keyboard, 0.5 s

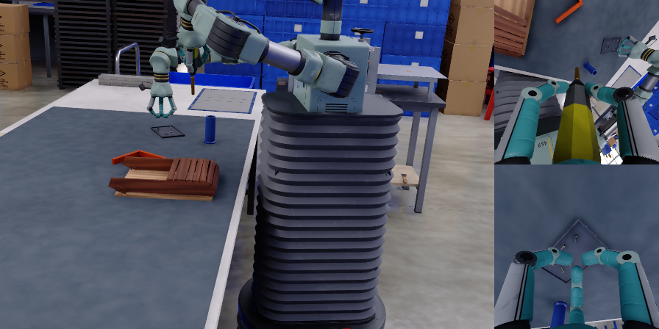R -320 595 2242, 0 100 0, 76 0 65, 15, tips 0 -15 133, 14 8 133, -13 8 133. L -160 301 1806, 0 87 49, -83 -27 49, 27, tips 0 22 146, 19 -10 145, -18 -10 146. Base. Camera 652, 2 33 94, 100 -5 0

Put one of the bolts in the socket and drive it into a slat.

R> a2 f3 s1 e3 L> x15
